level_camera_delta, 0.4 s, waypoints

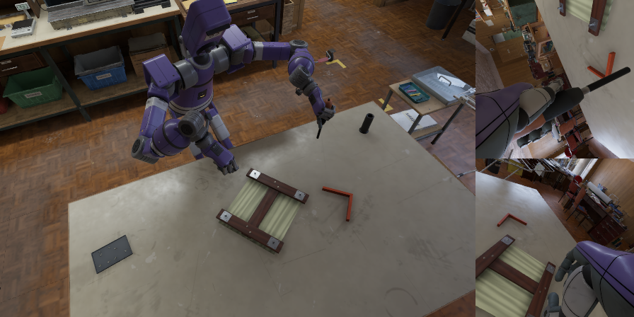R -89 829 593, -1 100 0, 83 1 -56, 11, tips 18 29 106, 18 66 108, 6 43 74, -10 40 66. L 365 812 836, 91 35 -22, 27 -11 96, 0, tips 65 -96 79, 21 -37 81, 6 -33 76, -11 -34 73. Base. Camera 1119, -4 79 61, 100 5 0

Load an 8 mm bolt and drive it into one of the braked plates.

R500499500500500500499t500500500i500500500m500500500r500500499 L421496444500520500500t500500501i500501495m499499493r500499494 B500500500
